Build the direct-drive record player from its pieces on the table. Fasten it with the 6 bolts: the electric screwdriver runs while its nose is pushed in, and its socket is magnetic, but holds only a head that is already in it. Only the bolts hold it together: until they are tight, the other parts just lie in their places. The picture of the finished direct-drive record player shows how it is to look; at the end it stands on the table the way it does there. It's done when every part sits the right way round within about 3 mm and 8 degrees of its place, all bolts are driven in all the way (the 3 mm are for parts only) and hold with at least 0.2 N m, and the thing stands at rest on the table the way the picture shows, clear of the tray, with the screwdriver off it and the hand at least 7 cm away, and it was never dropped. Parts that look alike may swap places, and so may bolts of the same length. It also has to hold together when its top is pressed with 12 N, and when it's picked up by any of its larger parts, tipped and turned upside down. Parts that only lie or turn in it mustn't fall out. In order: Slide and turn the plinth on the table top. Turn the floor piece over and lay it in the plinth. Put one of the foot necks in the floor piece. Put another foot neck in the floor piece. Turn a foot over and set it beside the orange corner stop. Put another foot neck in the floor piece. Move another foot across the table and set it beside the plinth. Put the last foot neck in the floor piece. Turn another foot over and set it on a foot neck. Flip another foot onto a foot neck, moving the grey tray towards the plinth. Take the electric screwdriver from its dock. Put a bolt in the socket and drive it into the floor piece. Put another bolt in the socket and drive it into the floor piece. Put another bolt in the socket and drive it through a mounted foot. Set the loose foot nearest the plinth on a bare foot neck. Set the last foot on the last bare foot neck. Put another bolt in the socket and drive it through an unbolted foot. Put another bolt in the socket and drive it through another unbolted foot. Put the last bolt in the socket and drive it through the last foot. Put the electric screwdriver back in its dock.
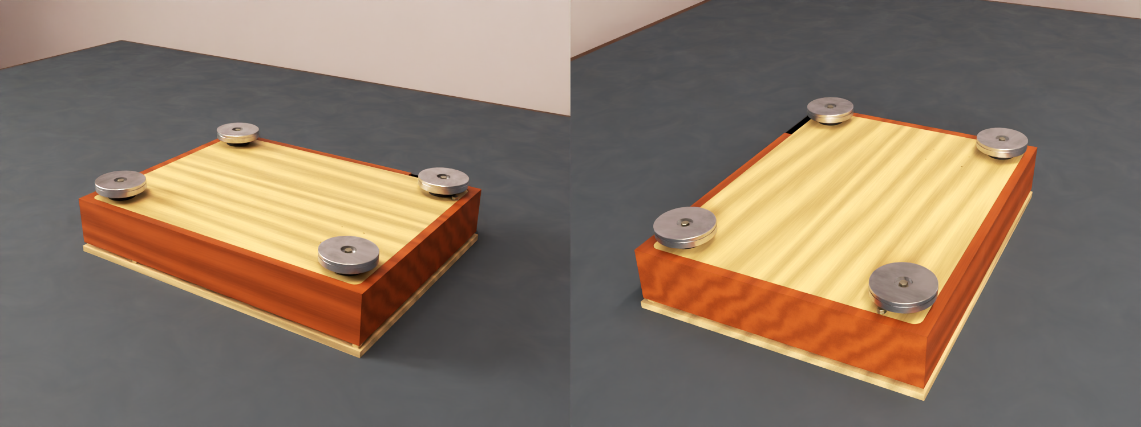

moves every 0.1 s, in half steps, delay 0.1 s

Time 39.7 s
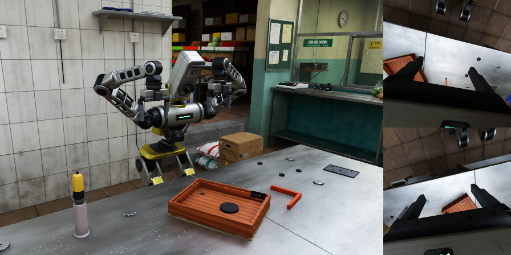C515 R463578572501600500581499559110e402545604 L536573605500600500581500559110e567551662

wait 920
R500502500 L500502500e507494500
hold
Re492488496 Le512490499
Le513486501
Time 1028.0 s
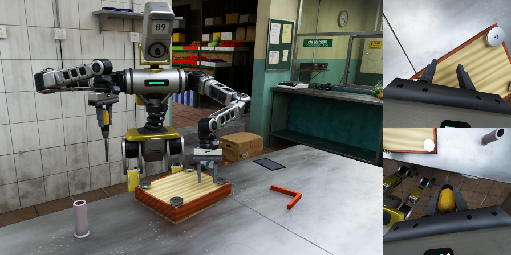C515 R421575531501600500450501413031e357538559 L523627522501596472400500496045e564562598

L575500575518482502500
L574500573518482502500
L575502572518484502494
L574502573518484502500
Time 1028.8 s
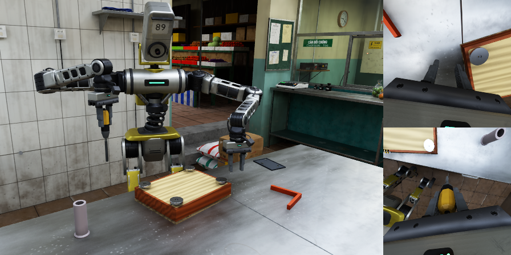C515 R421575531501600500450500413031e357538559 L555627555500600499404500472034e581557624

L552498588515486504497
L548498588515486504500
L546500590516486506500
L546500590514486507500
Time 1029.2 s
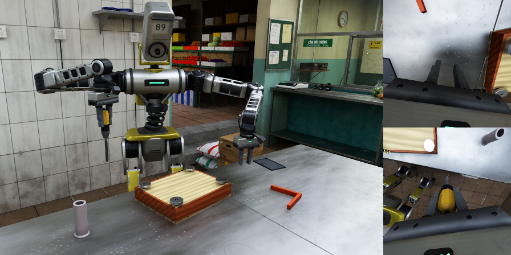C515 R421575531501600500450500413031e357538559 L567627574496600509408500462031e584553639

L548500588513486505495
L549502590513486505500
L547502591514486507500
L549502590513486508500
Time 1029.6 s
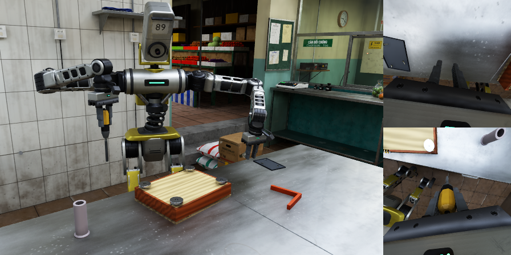C515 R421575531501600500450500413031e357538559 L577627594490598518412500452026e585548653

L549500587513486508495
L548500588513486508500
L547500591513486508497
L546508590513486508500
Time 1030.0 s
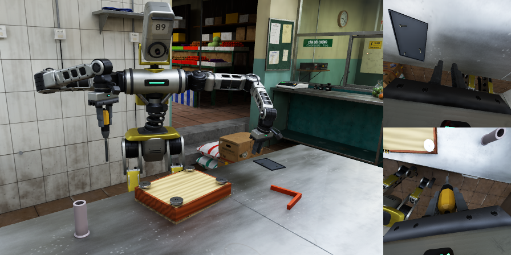C515 R421575531501600500450500413031e357538559 L588627614481595526418500443018e583543664

L544522584513486508500e495498521
L536548565509490506500
L526568545
L517570525
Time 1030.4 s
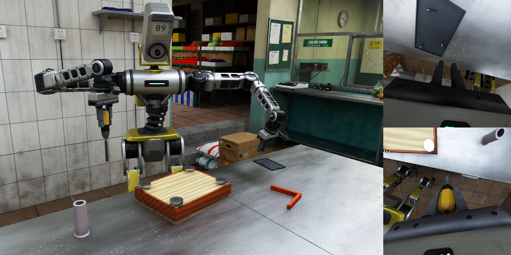C515 R421575531501600500450500413031e357539559 L596634630474591531423500436018e583544665

L509558513
L503532505
L501510502
hold
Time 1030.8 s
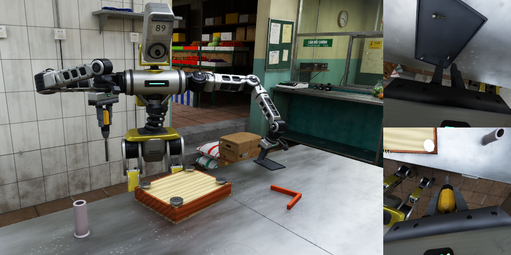C515 R421575531501600500450500413031e357539559 L598644633474591531423500436018e584547662

hold
hold
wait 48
L502504499500502500493
L502514496500506500500
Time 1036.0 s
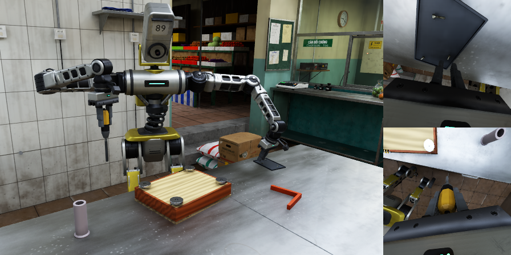C515 R421575531501600500450500413031e357539559 L598645632474591531423500437011e584547662

L502522496500508500500
L501520497
L500514500500502500500
hold
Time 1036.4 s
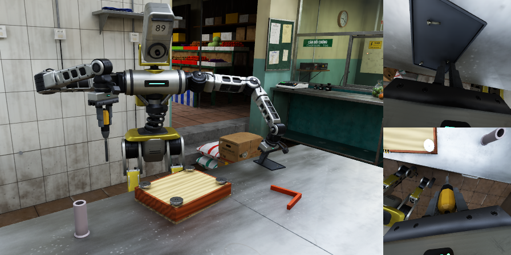C515 R421575531501600500450500413031e357539559 L598648632475591532420500439011e584549660

L500510500500500500489
hold
hold
hold
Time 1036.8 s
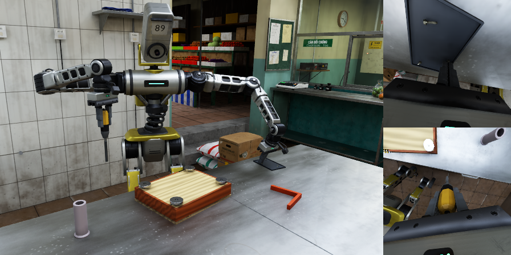C515 R421575531501600500450501413031e357539559 L598648631474591532420499440002e584549660

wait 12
L506504506
L507492507
L507490507
L502500503
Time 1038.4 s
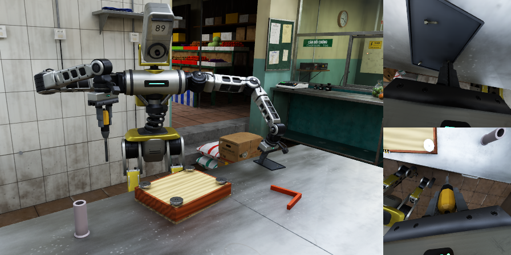C515 R421575531501600500450500413031e357539559 L598647632475591532420500439002e584549661

L501508502500500500515
L500506500500500500510
hold
hold
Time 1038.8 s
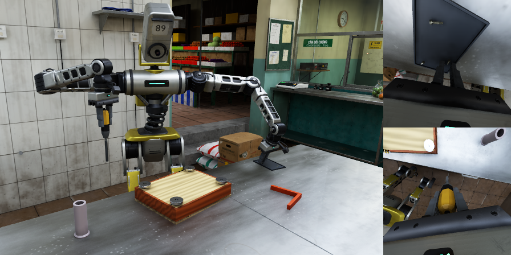C515 R421575531501600500450500413031e357539559 L599647632475591532420500439012e584549660

L500500500490500492504
L503494501474500479500
L504488499460500469506
L504486499456500467500
